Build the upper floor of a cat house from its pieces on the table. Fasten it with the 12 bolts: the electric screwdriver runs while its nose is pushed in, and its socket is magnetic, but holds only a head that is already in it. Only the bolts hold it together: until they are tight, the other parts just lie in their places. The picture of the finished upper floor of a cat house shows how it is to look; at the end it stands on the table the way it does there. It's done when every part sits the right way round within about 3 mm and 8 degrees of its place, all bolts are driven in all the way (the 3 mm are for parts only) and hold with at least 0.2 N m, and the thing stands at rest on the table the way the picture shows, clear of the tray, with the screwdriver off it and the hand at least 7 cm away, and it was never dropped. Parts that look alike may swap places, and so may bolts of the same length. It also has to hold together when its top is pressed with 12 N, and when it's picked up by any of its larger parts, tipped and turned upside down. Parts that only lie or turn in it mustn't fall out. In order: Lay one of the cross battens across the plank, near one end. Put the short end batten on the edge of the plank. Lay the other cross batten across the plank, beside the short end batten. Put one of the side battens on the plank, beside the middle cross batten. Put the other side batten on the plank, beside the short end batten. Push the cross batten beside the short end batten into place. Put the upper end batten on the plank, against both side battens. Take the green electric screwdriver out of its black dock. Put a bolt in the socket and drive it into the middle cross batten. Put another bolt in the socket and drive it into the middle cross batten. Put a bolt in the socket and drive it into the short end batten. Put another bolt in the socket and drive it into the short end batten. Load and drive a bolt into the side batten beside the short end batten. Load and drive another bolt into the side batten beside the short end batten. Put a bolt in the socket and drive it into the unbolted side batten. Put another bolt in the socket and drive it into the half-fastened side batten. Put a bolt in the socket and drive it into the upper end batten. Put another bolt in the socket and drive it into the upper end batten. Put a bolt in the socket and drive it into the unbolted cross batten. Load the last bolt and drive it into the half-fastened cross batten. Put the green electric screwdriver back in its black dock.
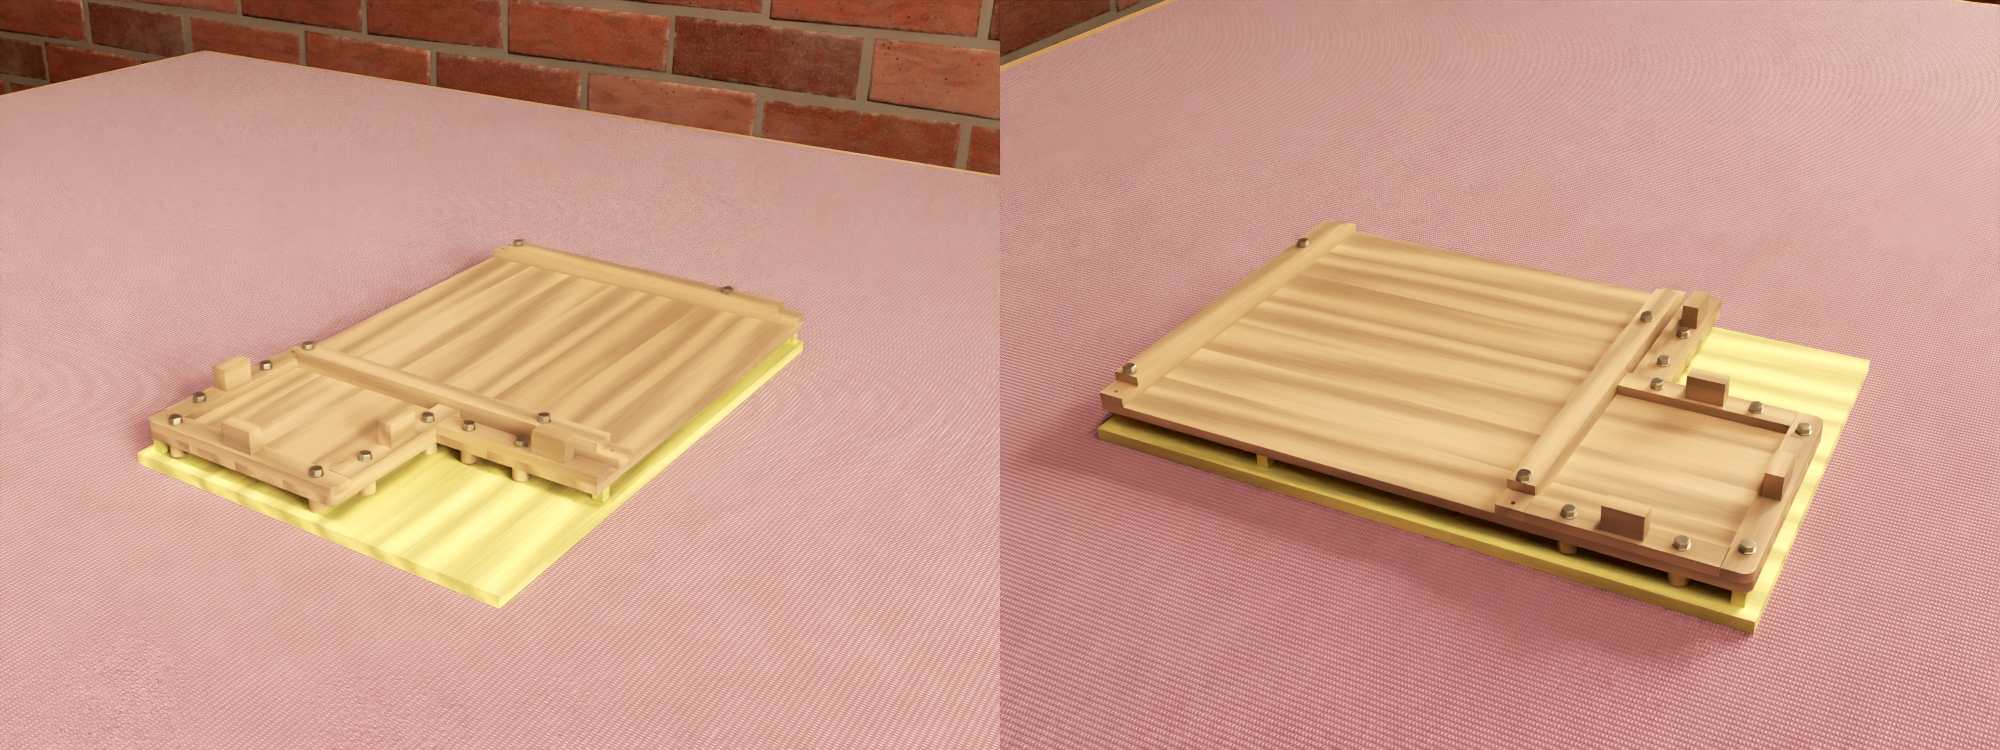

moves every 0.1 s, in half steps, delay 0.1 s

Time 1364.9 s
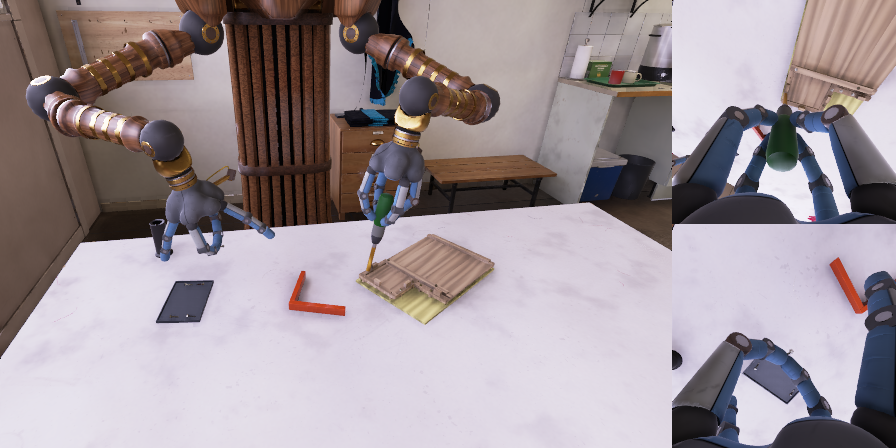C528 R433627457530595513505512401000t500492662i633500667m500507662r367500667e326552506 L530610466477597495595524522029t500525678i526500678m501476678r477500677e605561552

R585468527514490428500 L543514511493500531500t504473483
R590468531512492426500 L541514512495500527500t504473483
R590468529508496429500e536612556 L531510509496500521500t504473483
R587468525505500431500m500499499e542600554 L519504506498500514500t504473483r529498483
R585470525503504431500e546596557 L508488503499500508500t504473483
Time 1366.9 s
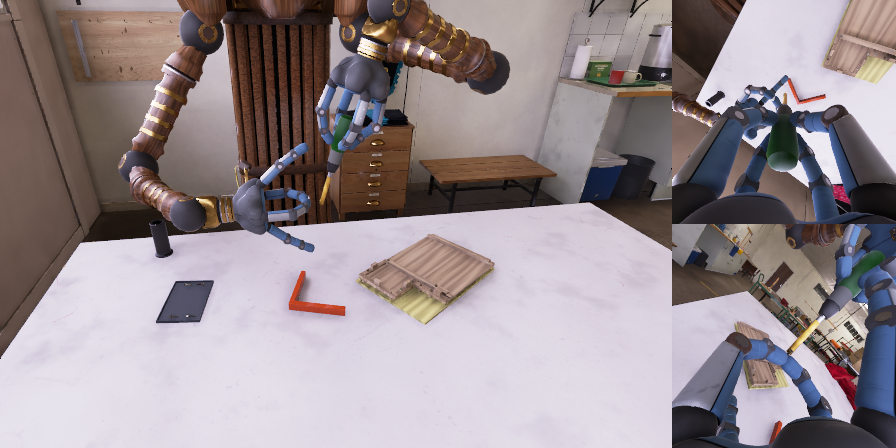C528 R485603471598496519519500402000t500492662i633500667m500507662r367500667e351610540 L501563471470595495593530522029t500525678i525500678m501476678r476500677e600537535

L454462505501500492500t504472483
L470474503499500494500t504472483
L486486501t504472483
Lt504472482
Lt504472482
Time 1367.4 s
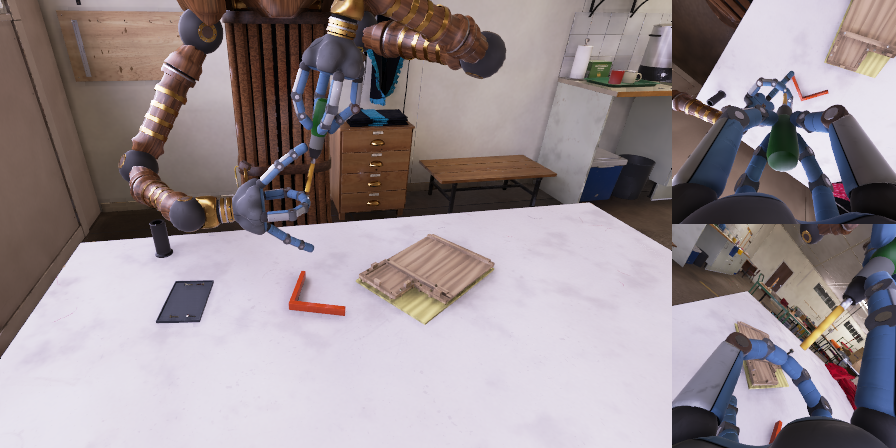C528 R485603471598496519519500402000t500492662i633500667m500507662r367500667e352609540 L492557471477597495595523523029t500525678i525500678m501476678r476500677e591525524

Lt504472482
L500496504t504472483
Lt504472483
Lt504472482
Lt504472482
Lt504472482
Lt504472482
Lt504472482
Lt504472482r529499483
Lt504472482
Lt504472482i458500470
Lt504472482
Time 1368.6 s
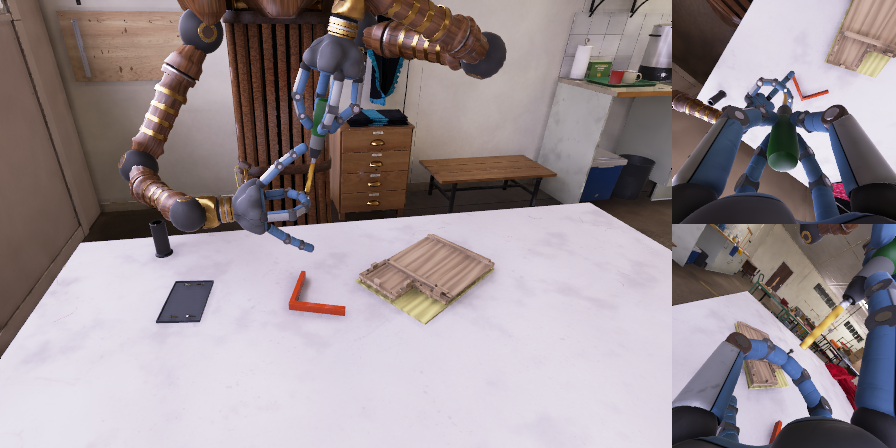C528 R485603471598496519519500402000t500492662i633500667m500507662r367500667e352609540 L492556471477597495595524522029t500525678i525500678m501476678r476500678e592526525

Lt504472482
Lt504472482i457501469
Lt504472482
Rm500498499 Lt504472482i458501470
Lt504472482
Lt504472482
Lt504472482
Lt504472482
Lt504472482
Lt504472482
Lt504472482
Lt504472482
Lt504472482
Lt504472482
Lt504472482
Lt504472482
Lt504472482
Lt504472482
Lt504472482
Lt504472482
Lt504472482
Lt504472482
Lt504472482
Lt504472482
Lt504472482
Lt504472482
Lt504472482
Lt504472482
Lt504472482
Lt504472482
Lt504472482
Lt504472482m500539472
Lt504472482
Lt504472482
Lt504471482
Lt504471482
Lt504472482
Lt504472482
Lt504471482
Lt504471482
Lt504471482
Lt504471482i458502470
Lt504471482
Lt504471482
R498494498498500502500 Lt504471482
R496490496498500504500 Lt504471482
R494490497 Lt504471482
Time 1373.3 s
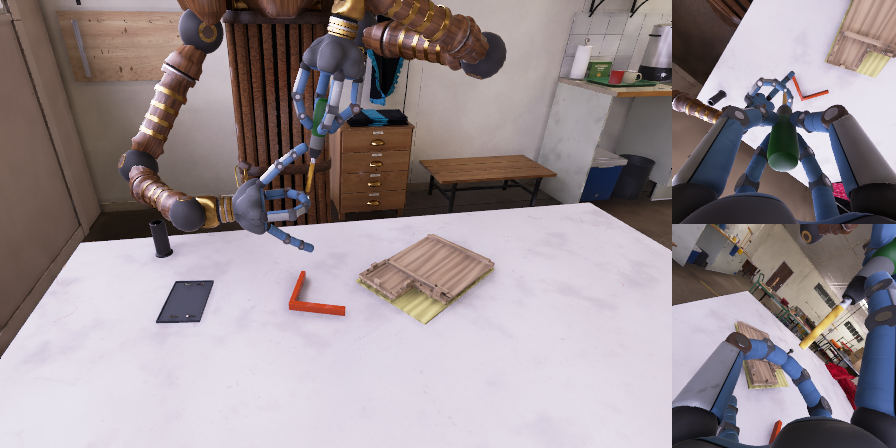C528 R485603471598497519519500402000t500492662i633500667m500507662r367500667e351609539 L492556471477597495595524522029t500525678i525500678m500476678r476500678e592526525

R496490498500500502500 Lt504471482m501539472
R498490500 Lt504471482
R500492502 Lt504471482i458501471
R500494502e497498488 Lt504471481i459501471m500539472
R500494502 Lt504471481
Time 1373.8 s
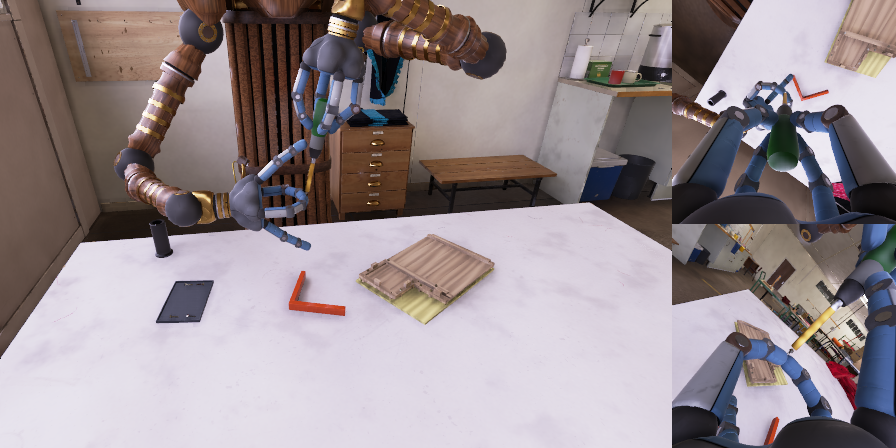C528 R484601470598499519519500402000t500492662i633500667m500507662r367500667e350607538 L492556471477597495595524522029t500525678i525501678m501476678r476500678e592526525

R500492502 Lt504471482i458501471
R502492502 L500496502500492500500t504471482
R502494502 L500498504506468501500t504471482e500492500
R502496504 L500500504512444501500t504471481
R502496504 L500498504514426502500t504471481
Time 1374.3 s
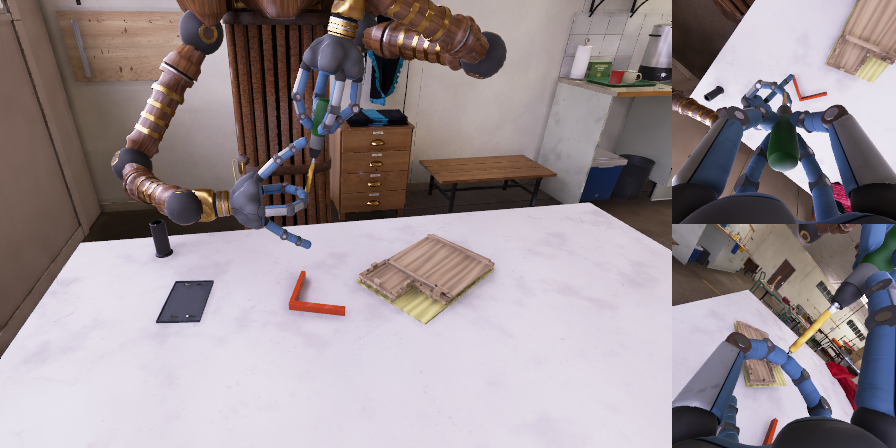C528 R484600470598499519519500402000t500492662i633500667m500507662r367500667e349606537 L492556471477597494593524528029t500525678i525500678m501476678r476500678e592525525

R502496504 L500498502517416504500t504471481e502488500
Re501498494 L500496502519414504500t504471481i458501470
R500494502 L500496502519414504500t504471482
L500496502518412502500t504471482
R500498504 L500502504519412504500t504471482
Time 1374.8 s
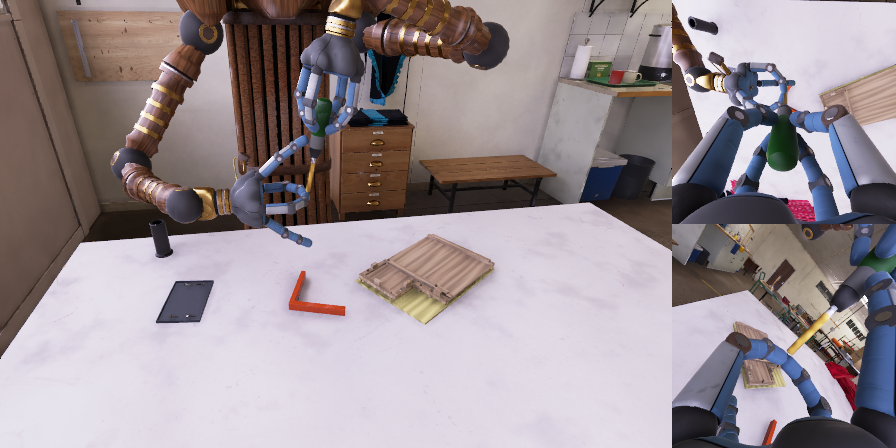C528 R485599470598498519519500402000t500492662i633500667m500507662r367500667e349606536 L492556471479598493546516587029t500525678i525500678m501476678r476500678e592520525

R500494502 L500496502515422504500t504471481
Rt500501499 L500496502512440503500t504471482
R500496504 L500496502504478502500t504471482
Rm501497498 L500496502492536499500t504471482e500504500
L500498504484576498500t504471482
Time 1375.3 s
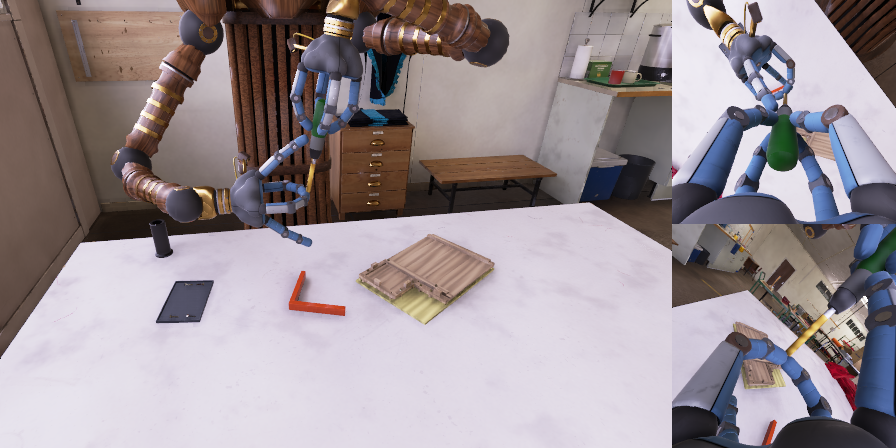C528 R485598470598498519519500402000t500492662i633500667m500507663r367500667e348606536 L492557471481598494480503598029t500525678i525500678m501476678r476500678e592518524

L500498504482588498500t504471481e500518500
Re504500496 L500498502482588498500t504471481
L500496500482588498500t504471481
L500496502480588498500t504471482
L500502504482586498500t504472482
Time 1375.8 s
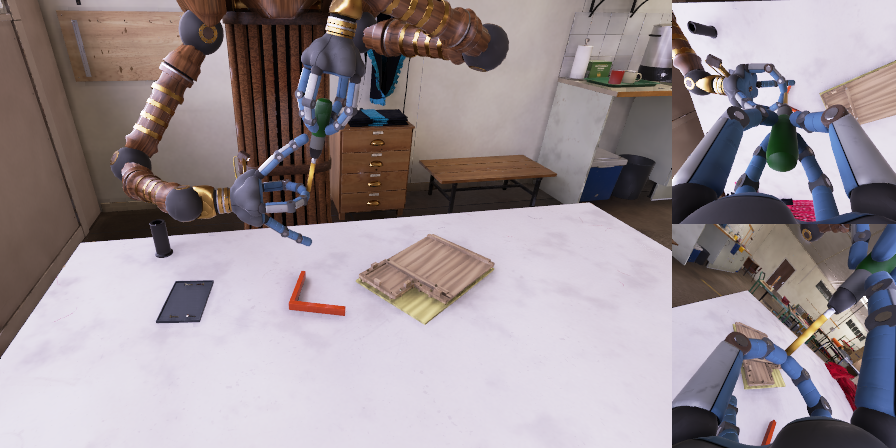C528 R485598470598498519519500402000t500491662i633500667m500507662r367500667e348606536 L492556471479598494550516585029t500525678i525500678m501476678r476500678e592522525

Rm501498498 L500498504481586496500t504472482e498512498
R500496502 L498498504479586496500t504471482i458501471
L498498504488554499500t504471482
L498498504502488502500t504471482e500498498
R500496502e504496496 L500500502508462501500t504472482
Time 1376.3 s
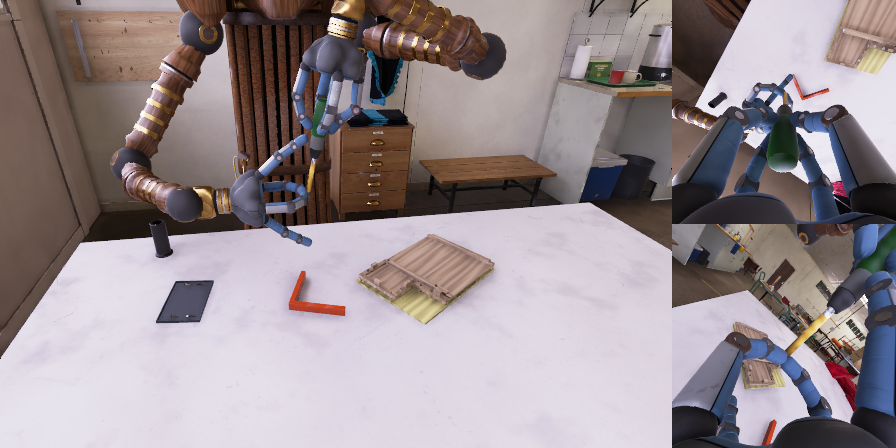C528 R485598470598499519519500402000t500491662i633500667m500507662r367500667e348606536 L492557471477597495595524519029t500525678i525500678m501476678r476500678e592526525

L500498502500496500500t504472482
R498494502 L498496502494522499500t504471482
Lt504471482
L500500502498504500500t504471482
L500500502t504471482
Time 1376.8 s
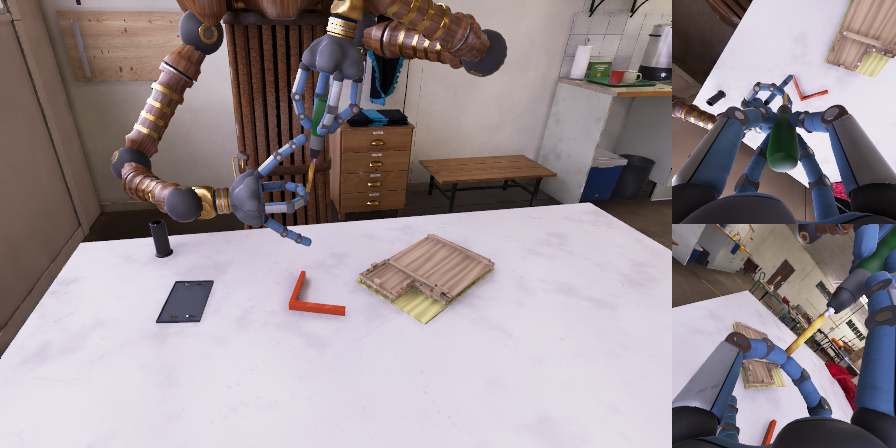C528 R484598470598498519519500402000t500492662i633500667m500507662r367500667e348606536 L492557471477597495595523523029t500525678i525500678m500476678r476500678e592524525

Lt504471482i459501472
Lt504471482
R500498502 Lt504471482i459501471
R500504502 Lt504471482
R498508504 Lt504471482i458501471
R498510504 Lt504471482
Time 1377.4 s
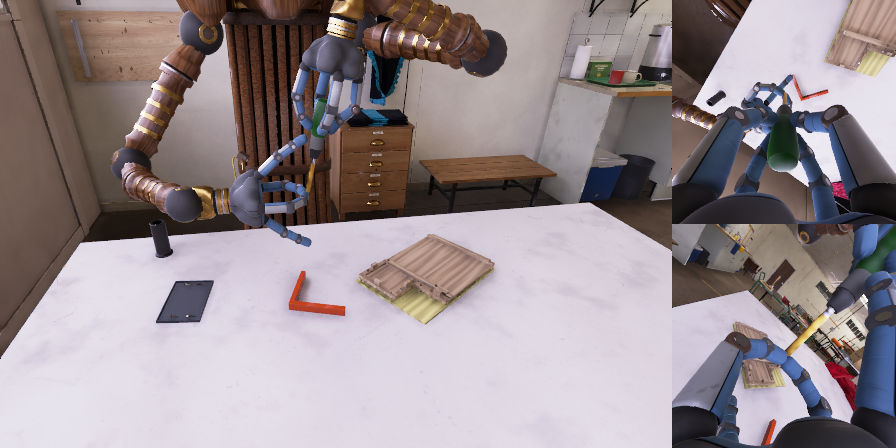C528 R484598470598498519519500402000t500492662i633500667m500507662r367500667e348606536 L492557471477597495595523522029t500525678i525500678m500476678r476500678e592525525

R498508504 Lt504471482
Lt504471482
R500500502 Lt504471481
Lt504471481
Rm499498499 Lt504471481
Lt504471481
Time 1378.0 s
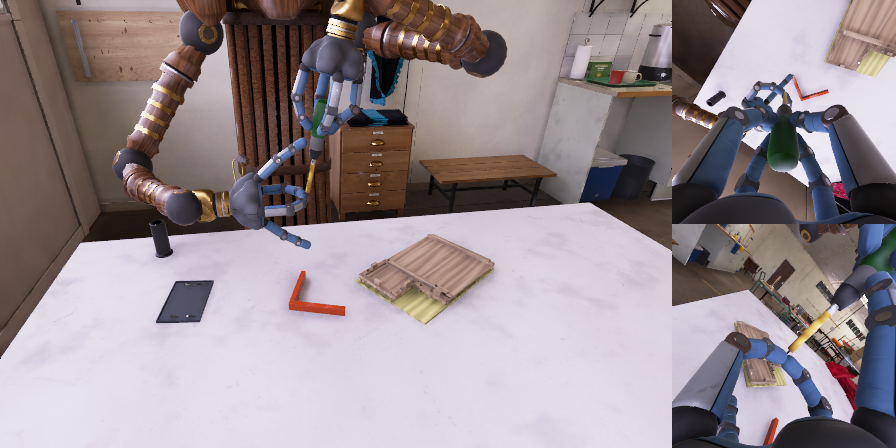C528 R484600470598498519519500402000t500492662i633500667m501507662r367500667e349607537 L492557471477597495595523522029t500525678i525500678m500476678r476500678e592525525

Lt504471481
L500496504500498500500t504471481i459502471
Lt504471481
Rt500502499 Lt504471482
Lt504471482
Lt504471482i458501471
L500496502t504471482
Lt504471481m501539472
Lt504471481
Lt504471481i459502471r529500482
Lt504471481
Lt504471481
Lt504471481
Lt504471481
Lt504471481
Lt504471481
Lt504471481
Lt504471481
Lt504471481
Lt504471481
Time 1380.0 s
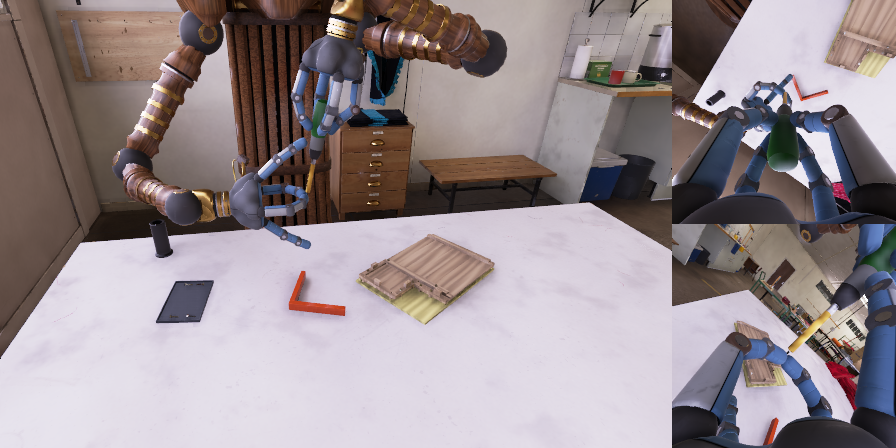C528 R484600470598498519519500402000t500492663i633500667m501508662r367500667e349607537 L492557471477597495595523523029t500525678i525500678m500476678r476500678e592525525

Lt504471481
Lt504471481
Lt504471481
Lt504471481
Lt504471481
Lt504471481
Lt504471481
Lt504471481
Lt504471481
Lt504471481
Lt504471481
Lt504471481
Lt504471481
Lt504471481
Lt504471481
Lt504471481
Lt504471481
Lt504471481
Lt504471482
Lt504471481
Lt504471481
Lt504471481
Lt504471481
Lt504471481
Lt504471481
Lt504471481
Lt504471481
Lt504471481
Lt504471481
Lt504471481
Rm499498499 Lt504471481
Lt504471481
Lt504471481
Lt504471481
Rm499497498 Lt504471481
Lt504471481
Lt504471481
Lt504471481
Rm500497498 Lt504471481
Lt504471481
Lt504471481
Lt504471481
Lt504471481
Lt504471482
Lt504471482r530500482
Lt504471482
Lt504471482
Lt504471482
Rm501497498 Lt504471482
Lt504471482
Lt504471482
Lt504471482
Lt504471482
Lt504471482
Lt504471482
Lt504471482
Lt504471482
Lt504471482
Lt504471482
Lt504471482
Lt504471482
Lt504471482
Lt504471482
Lt504471482
Lt504471482
Lt504471482i459502472
Lt504471482
Lt504471482
Lt504471482
Rt500501499m500499499 Lt504471482
Rt500501500m500499500 Lt504471482
Rt500499500m500501500 Lt504471481
Rt500498500m500502500 Lt504471482
Rt500497500m500503500 Lt504471482
Rt500497500m500503500 Lt504471481
Lt504471481
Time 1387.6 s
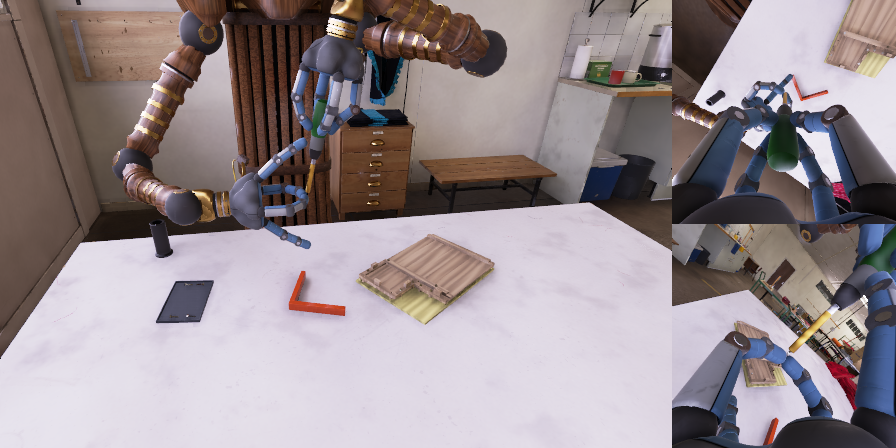C528 R484600470598498519519500402000t500490663i633500667m500509663r367500667e349607537 L492557471477597495595523523029t500525678i525500678m501476678r476500678e592524525

Ri505500497m500502500r495500497 Lt504471481
Ri509500494r491500494 Lt504471481
Ri509500493r491500493 Lt504471481
R498498500i506500494r494500495 Lt504471481
R494498501i504500496r495500496 Lt504471481
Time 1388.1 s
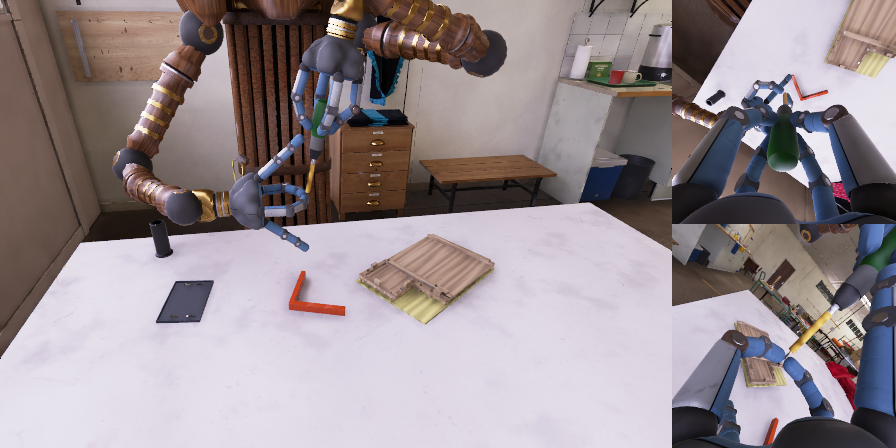C528 R484600470598498519519500402004t500488663i642500661m500512663r359500662e349607537 L492557471477597495595523523029t500525678i525500678m501476678r476500678e592525525

R484498500 Lt504471481
R472498499i505500496 Lt504471481
R459500494500500504500i505500496r497500497 Lt504471481
R447506492499498512500i505500496e464470488 L502498504t504471481
R438514488499494524500 L508504503t504471481
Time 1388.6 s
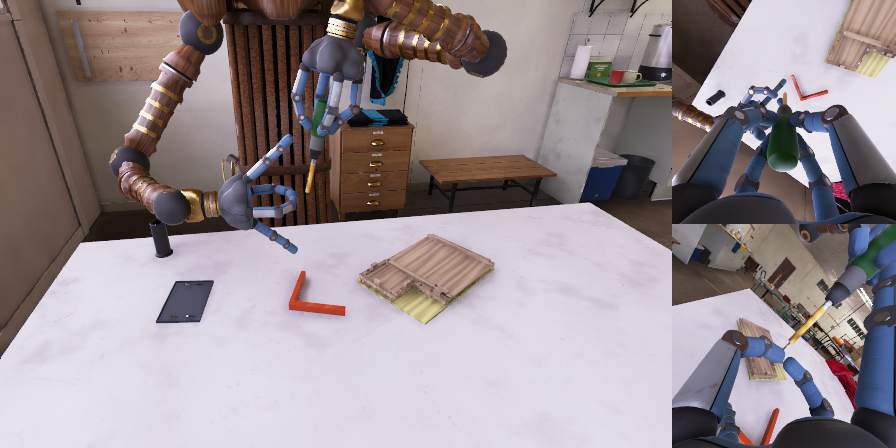C528 R478600469598500519519501402004t500488663i643500660m500512663r356500660e346606539 L492557471477597495595523523029t500525678i525500678m501476678r476500678e592525525

R436522487500492540500 L516516502500500498500t504471481
R440528488500492552500e439406436 L528530503501500494500t504471481
R444530488500492560500i502500498e455406434 L543548504501500492500t504471481
R445532490499494564500e469412435 L553560506501500490500t504471481i459501471
R443534492495496567500e477412436 L561568510501500490500t504471481
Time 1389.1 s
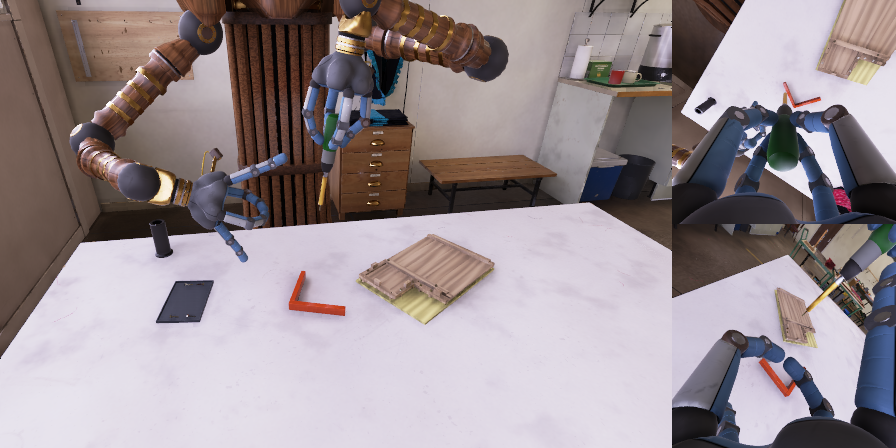C528 R460609465589538525523510403004t500488663i644500659m500512663r357500660e330586527 L498565471481598495595520523029t500525678i525500678m501476678r476500678e595528528

R441538490493500569500 L561568508501500490500t504471481
R440540488490504572500 L559566506501500490500t504471481
R440542484485508570500i503500497 L557564504501500490500t504471481i458501471
R440542486483510568500 L557562502503500488500t504471481
R441540490481510564500e523408437 L555560502503500490500t504471481
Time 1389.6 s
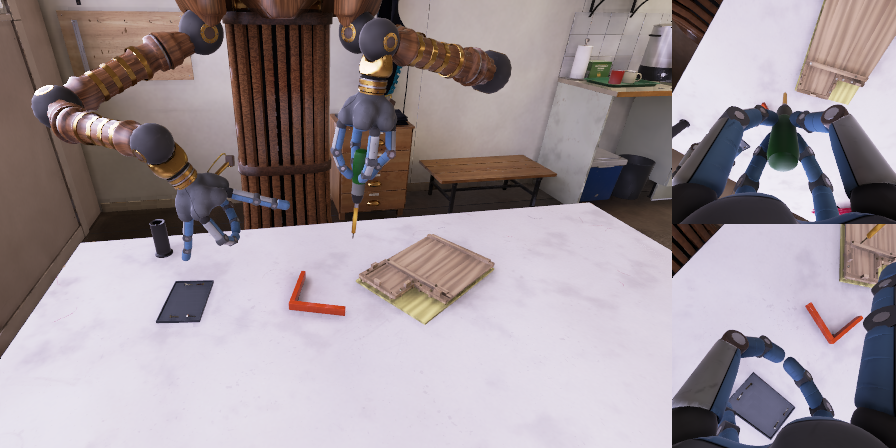C528 R442622461548586519512515402005t500488663i644500660m500512663r357500660e325558511 L515585472490599497597510523029t500525678i525500678m501476678r476500678e602537537

R439540490480510556500 L549554503501500492500t504471481
R439544490483510546500 L539544504499500494500t504471481i459501471
R441552492487506532500 L529530507500500496500t504471481e510508515
R441560492494502519500e502504500 L523522508t504471481
R441560492 L517514506t504471481
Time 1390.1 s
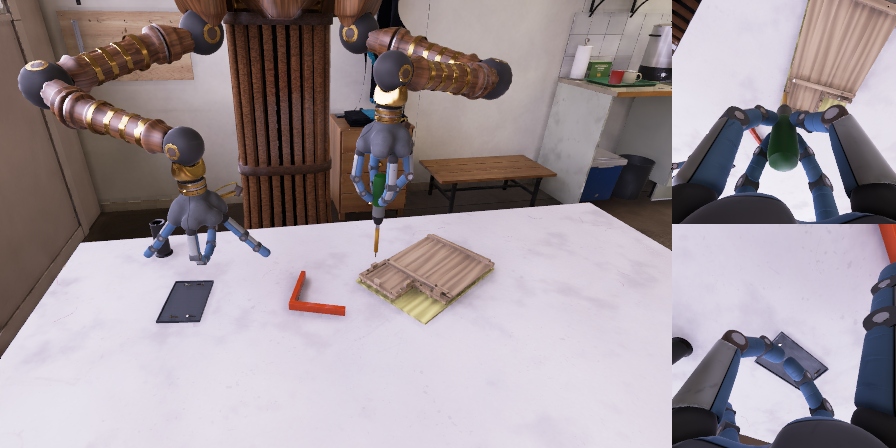C528 R423636457503600501498501400005t500488663i644500660m500512663r357500660e329543500 L527599473497600498597503523029t500525678i525500678m501476678r476500678e606542544

R451550493498500502500 L513510505t504471481
R466534498 L508506503t504471481r530500481
R482518500 L506500501t504471481
R494506501 Lt504471481
R500500502 L502496502t504471481
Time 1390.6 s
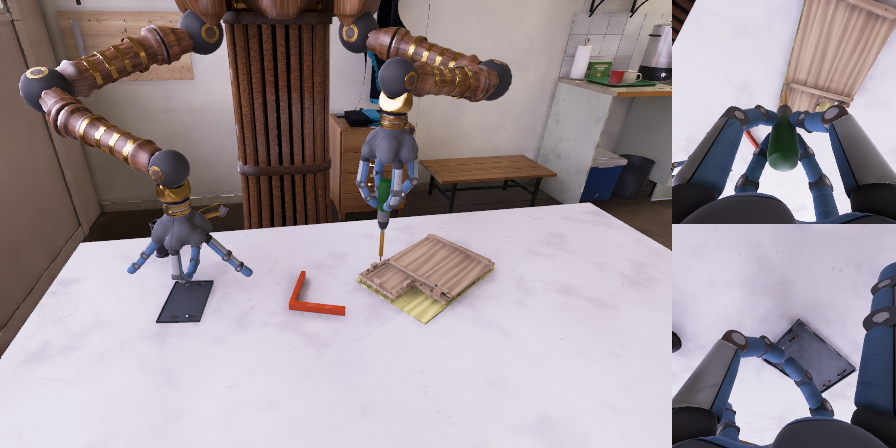C528 R411648455500600500498500400005t500488663i644500660m500512663r357500660e325547505 L531603473497600498597503523029t500525678i525500678m501476678r476500678e607543547

Lt504471481
Lt504471481
Lt504471481
Lt504471481
Lt504471481
Lt504471481r530501481
Lt504471481
Lt504471481
Lt504471481
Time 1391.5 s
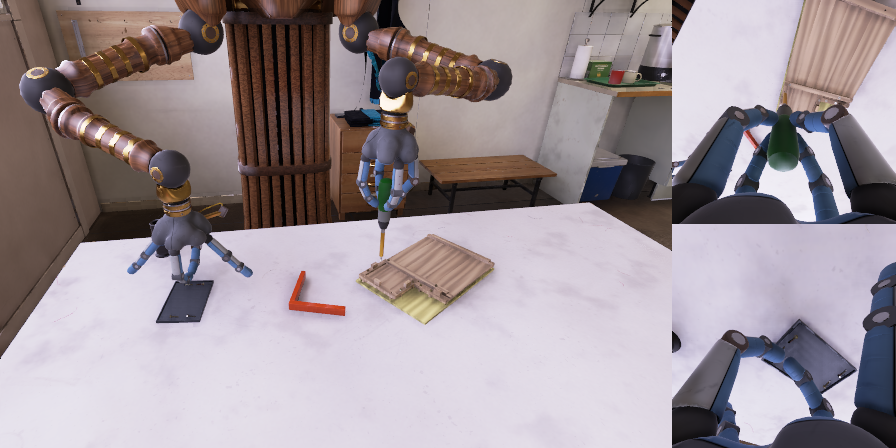C528 R412648455500600500498500400005t500488663i644500660m500512663r357500660e325547505 L531603473497600498597503523029t500525678i525500678m501476678r476500678e607543547

Lt504471481
Lt504471481
Lt504471481
Lt504471481
Lt504471481
Lt504471481
Lt504471481
Lt504471481
Lt504471481
Lt504471481
Lt504471481
Lt504471481
Lt504471481
Lt504471481
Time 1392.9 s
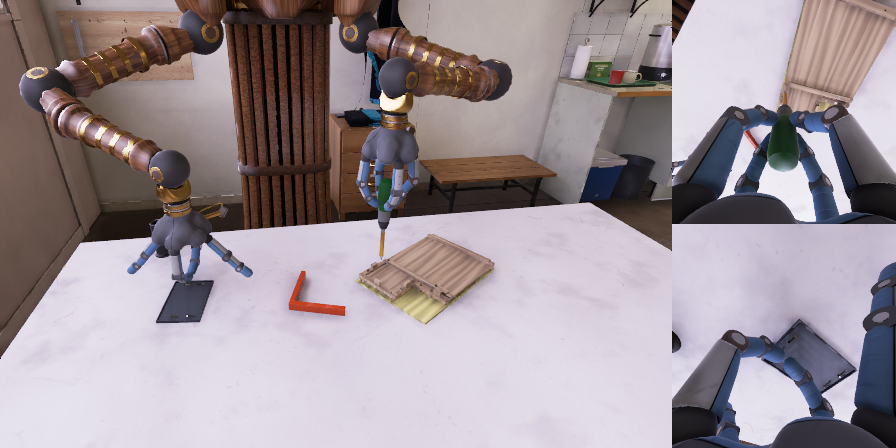C528 R412648455500600500498500400005t500488663i644500660m500512663r357500660e325547505 L531603473497600498597503523029t500525678i525500678m501476678r476500678e607543547

Lt504471481
Lt504471481
Lt504471481
Lt504471481
Lt504471481
Lt504471481
Lt504471481
Lt504471481
Lt504471481
Lt504471481
Lt504471481i459500471
Lt504471481
Lt504471481
Lt504471481i458501471
Lt504471481
Lt504471481
Lt504471481i459500471
Lt504471482i459500472
Lt504471481
Lt504471481i458501471
Lt504471481
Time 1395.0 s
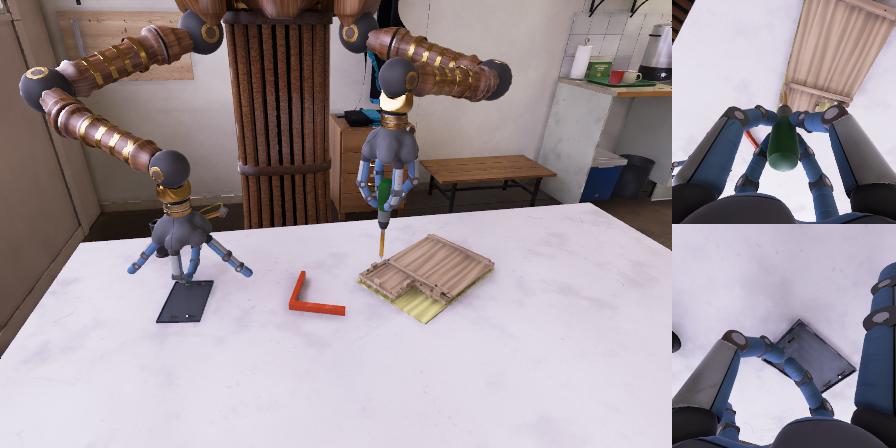C528 R412648455500600500498500400005t500488663i644500660m500512663r357500660e325547505 L531603473497600498597503523029t500525678i525500678m500476678r476500678e607543547

Lt504471481i459501471
Lt504471482i459500472
Lt504471481
Lt504471481i459501471
Lt504471481i458501471
Lt504471481
Lt504471481i459500471
Lt504471481i459500472
Lt504471481
Lt504471481i458501471
Lt504471481
Lt504471481i459501471
Lt504471481i459501472
Lt504471482
Lt504471481
Lt504471481i459500471
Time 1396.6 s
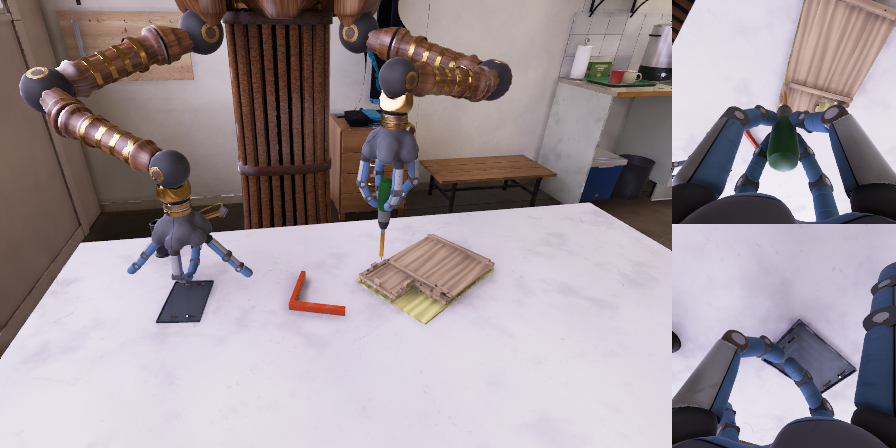C528 R412648455500600500498500400005t500488663i644500660m500512663r357500660e325547505 L531603473497600498597503523029t500525678i525500678m500476678r476500678e607543547

Lt504471481
Lt504471481
Lt504471481
Lt504471481
Lt504471481
Lt504471481
Lt504471481
Lt504471481
Lt504471481
Lt504471481
Lt504471481
Lt504471481
Lt504471481
Lt504471481
Lt504471481
Lt504471481
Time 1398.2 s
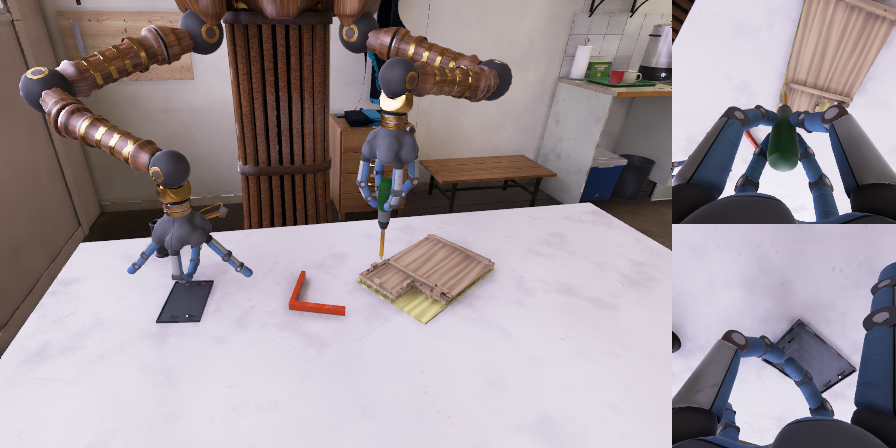C528 R412648455500600500498500400005t500488663i644500660m500512663r357500660e325547505 L531603473497600498597503523029t500525678i525500678m500476678r476500678e607543547

Lt504471481
Lt504471481
Lt504471481
Lt504471481i459501471
Lt504471481
Lt504471481
Lt504471482r531501481
Lt504471482
Lt504471482
Lt504471481
Lt504471481
Lt504471482i459501472
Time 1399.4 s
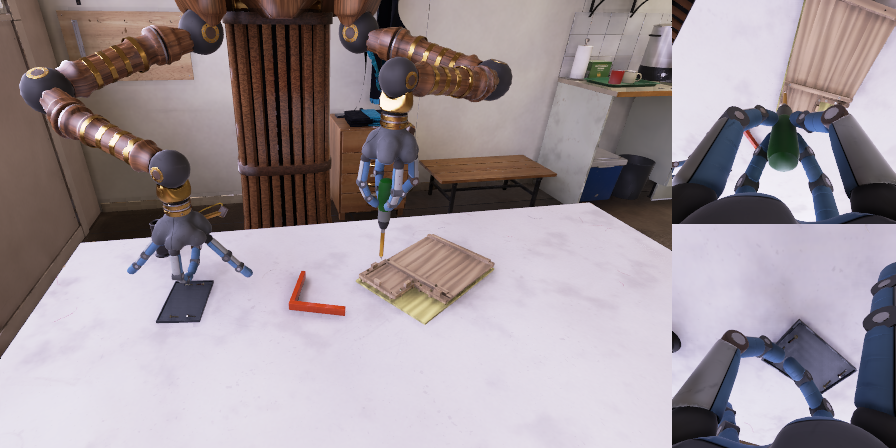C528 R412648455500600500498500400005t500488663i644500660m500512663r357500660e325547505 L531603473497600498597503523029t500525678i525500678m501476678r476500678e607543547

Lt504471482
Lt504471481
Lt504471481
Lt504471481
Lt504471481
Lt504471481
Lt504471481
Lt504471481
Lt504471481
Lt504471481
Lt504471481
Lt504471481
Lt504471481
Lt504471481
Lt504471481
Lt504471481
Lt504471481
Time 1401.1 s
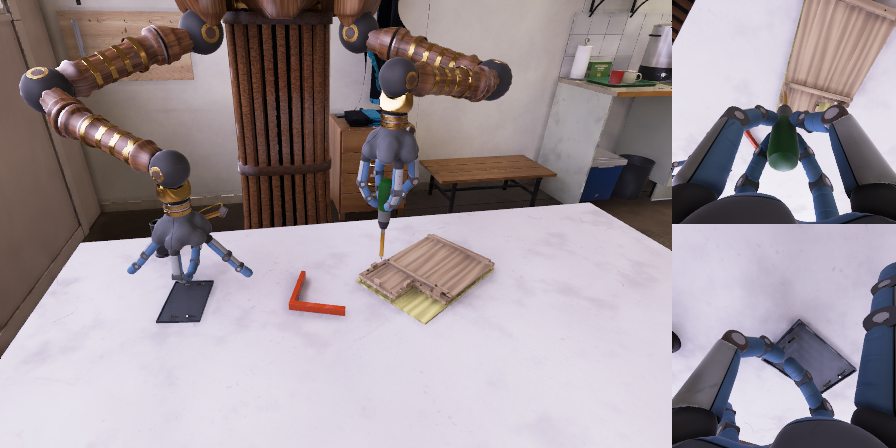C528 R412648455500600500498500400005t500488663i644500660m500512663r357500660e325547505 L531603473497600498597503523029t500525678i525500678m501476678r476500678e607543547

Lt504471481
Lt504471481
Lt504471481
L498498502t504471481
L496500502t504471481
L498502502t504471481
L500504502t504471481
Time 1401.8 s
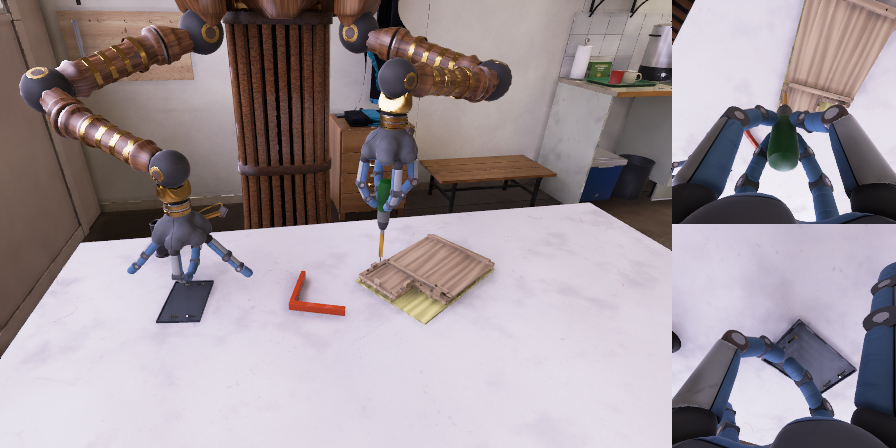C528 R412648455500600500498500400005t500488663i644500660m500512663r357500660e325547505 L530603473497600498597503523029t500525678i525500678m501476678r476500678e607544546

L500504502t504471481
L500502504t504471481m500539472
L500502504t504471481
L500502504t504471481
Lt504471481i458500471
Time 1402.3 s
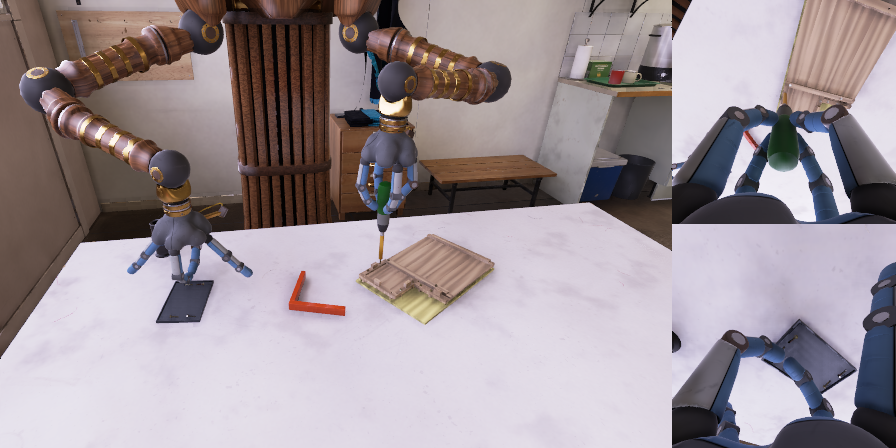C528 R412648455500600500498500400005t500488663i644500660m500512663r357500660e325547505 L531605473497600498597503523029t500525678i525500678m500476678r476500678e607545547

Lt504471481
Lt504471481i459501471
Lt504471482i459501472
Lt504471481r531501480
Lt504471481
Lt504471481i459501471
L500496502t504471481m501539472
Lt504471481
Lt504471481
Lt504471482i459501472
Lt504471482
Lt504471481
Lt504471481r531500480
Lt504471481
Lt504471481
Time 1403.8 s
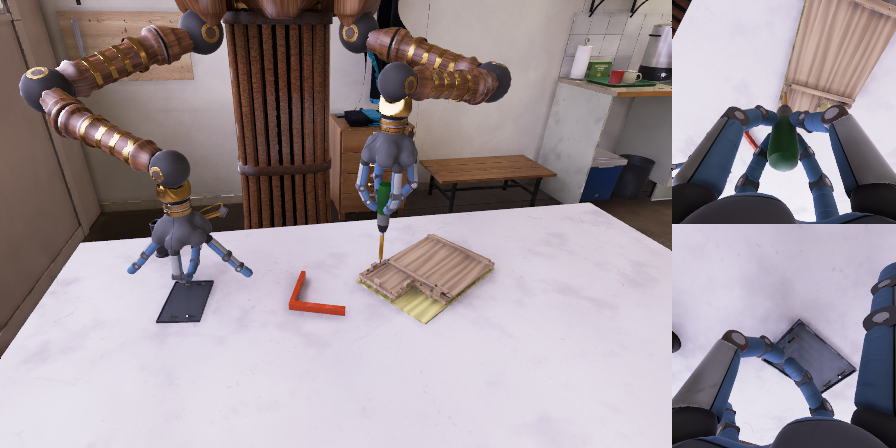C528 R412648455500600500498500400005t500488663i644500660m500512663r357500660e325547505 L531605473497600498597503523029t500525678i525500678m500476678r476500678e607545547

Lt504471482
Lt504471482
Lt504471482
Lt504471481
Lt504471481
Lt504471481
Lt504471482
Lt504471482
Lt504471481
Lt504471481
Lt504471481
Lt504471482
Lt504471482
Lt504471481
Lt504471481
Lt504471481
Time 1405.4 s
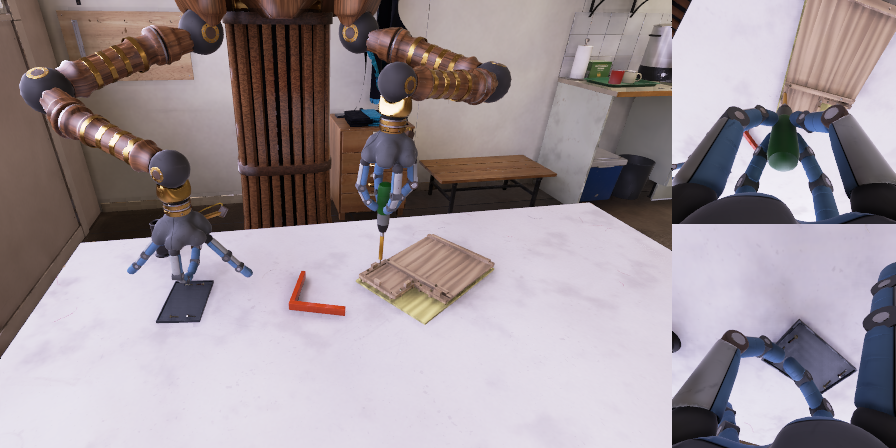C528 R412648455500600500498500400005t500488663i644500660m500512663r357500660e325547505 L531605473497600498597503523029t500525678i525500678m500476678r476500678e607545547

Lt504471482
Lt504471482
Lt504471481
Lt504471481
Lt504471481
Lt504471482
Lt504471482
Lt504471481
Lt504471481
Lt504471481
Lt504471482
Lt504471482
Lt504471481
Lt504471481
Lt504471481
Lt504471482
Lt504471482
Lt504471481
Lt504471481
Lt504471481
Lt504471482
Lt504471482
Lt504471481
Lt504471481
Lt504471481
Lt504471482
Lt504471482
Lt504471481
Lt504471481
Lt504471481
Lt504471482
Lt504471482
Lt504471481
Lt504471481
Lt504471481
Lt504471482
Lt504471482
Lt504471481
Lt504471481
Lt504471481
Lt504471482m501539473
Lt504471482
Lt504471482
Lt504471481r531501480
Lt504471481
Lt504471482
Lt504471482
Lt504471482
Lt504471481
Lt504471481
Lt504471481
Lt504471482
Lt504471482
Lt504471481
Lt504471481
Lt504471481
Lt504471482
Lt504471482
Lt504471481
Lt504471481
Lt504471481
Lt504471482
Lt504471482
Lt504471481
Lt504471481
Lt504471481
Lt504471482
L500500502t504471482
L500504502t504471481
L500506502t504471481
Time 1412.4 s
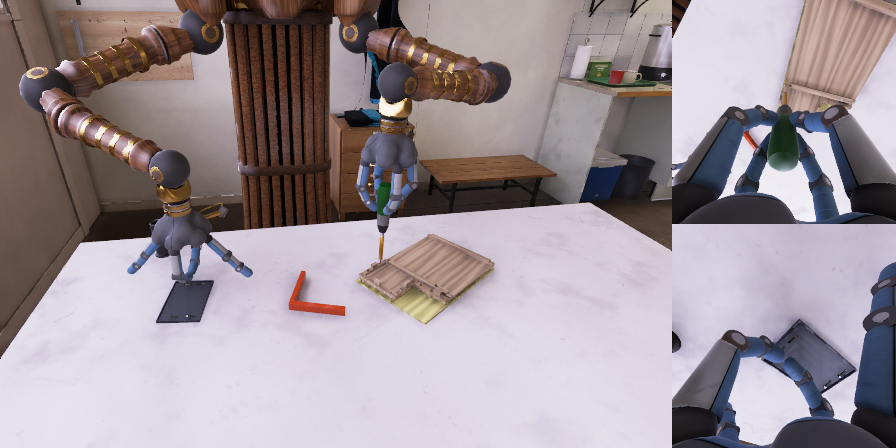C528 R412648455500600500498500400005t500488663i644500660m500512663r357500660e325547505 L531606473497600498597503523029t500525678i525500678m501476678r476500678e607545547

L500508502t504471481
L500508504t504471482
L500506504t504471481
L500508502t504472482i460501472
Lt504472482
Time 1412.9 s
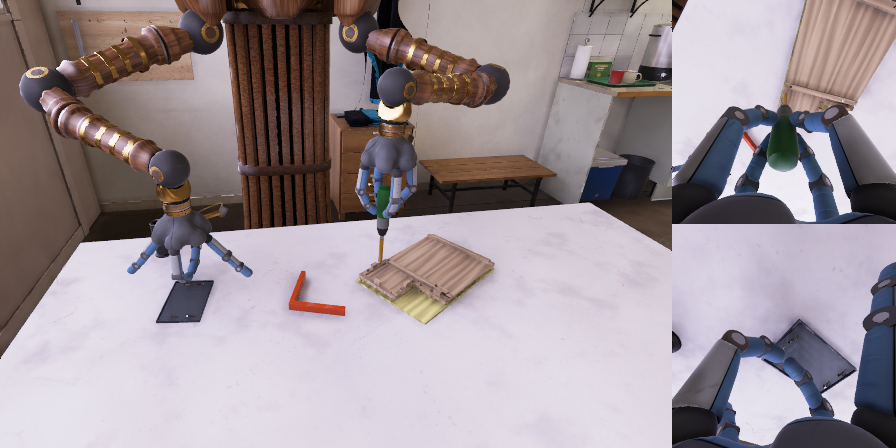C528 R412648455500600500498500400005t500488663i644500660m500512663r357500660e325547505 L531608473497600498597503523029t500525678i525500678m501476678r476500678e607546547

Lt504472482
Lt504472482
L500506502t504472482
Lt504472482
Lt504472483i460501473
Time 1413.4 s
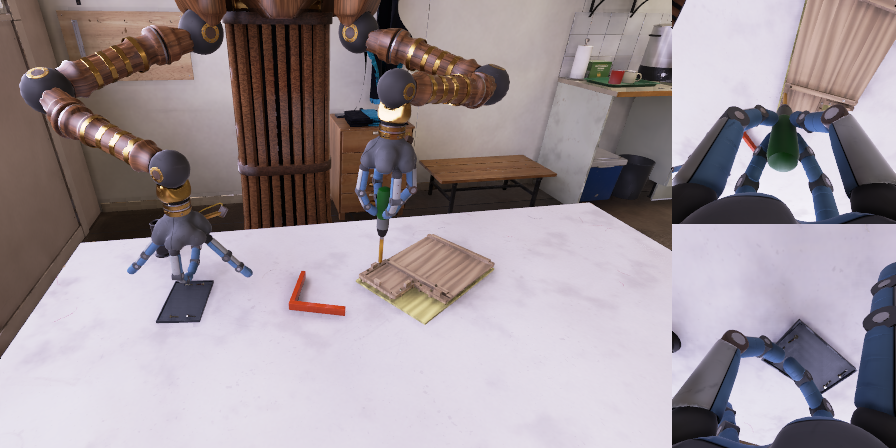C528 R412648455500600500498500400005t500488663i644500660m500512663r357500660e325547505 L530608473497600498597503523029t500525678i525500678m501476678r476500678e607547547

Lt504472483
Lt504472483
Lt504472482
Lt504472482e471590509
Lt504472482
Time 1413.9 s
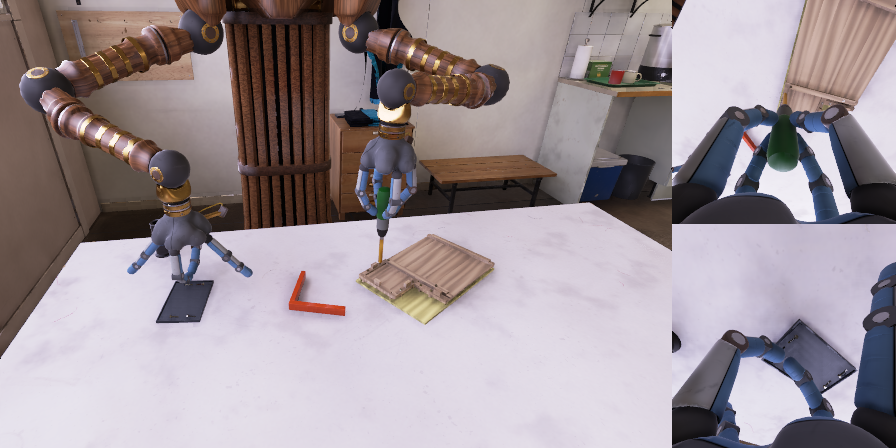C528 R412648455500600500498500400005t500488663i644500660m500512663r357500660e325547505 L530609473497600498597503523029t500525678i525500678m501476678r476500678e607547547

R502500502 L500508504t504472482
R506504501 Lt504472483
R512508501 Lt504472483
R518512498500502500500e518506484 L500506502t504472483
R520514498 L500508502t504472482
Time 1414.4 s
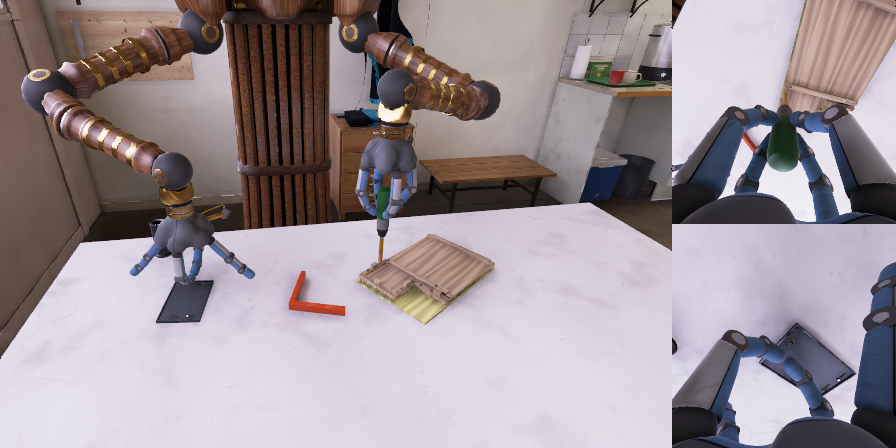C528 R413650454500600500498500400005t500488663i644500660m500512663r357500660e327548504 L531609473497600498597503523029t500525678i525500678m501476678r476500678e603558549

R514512499 Lt504472483
R506510501 Lt504472482
R502510504 Lt504472482i460500473
R500508504 Lt504472482
R500506500 L500508502t504472483
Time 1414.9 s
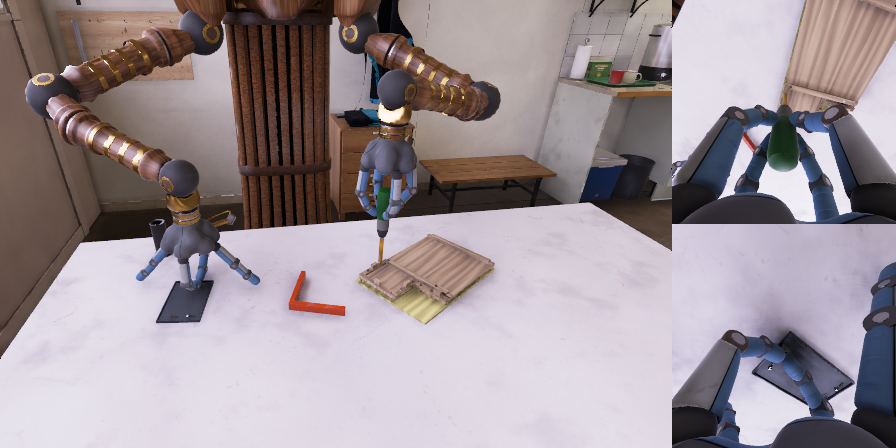C528 R416653454500600500497500400005t500488663i644500660m500512663r357500660e329550502 L531609473497600498597503523029t500525678i525500678m501476678r476500678e603558548

Lt504472482
R502500498 Lt504472483
R502500496 Lt504472483
R501500494 Lt504472483
R499500494 L500508504t504472483
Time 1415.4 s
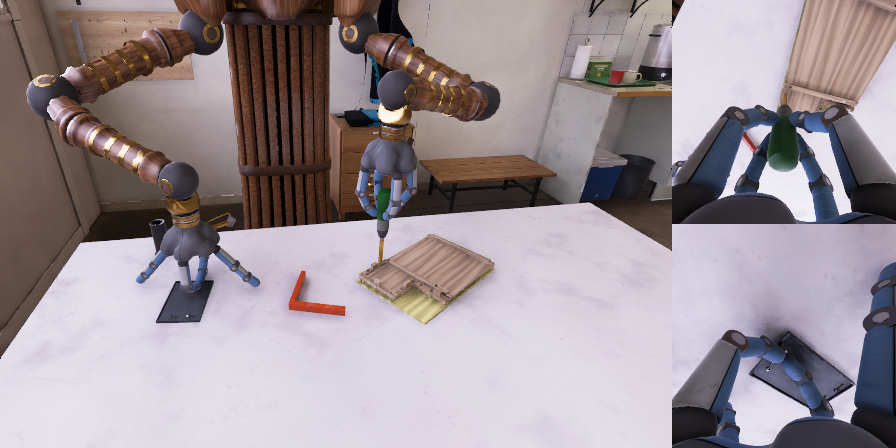C528 R416654453500600500497500400004t500488663i644500660m500512663r357500660e330551502 L531609473497600498597503523029t500525678i525500678m501476678r476500678e603558548

R499500494 Lt504472482
R499500494 Lt504472482
R501500494 Lt504472482
R502500496 Lt504472483
R498498500 Lt504472483
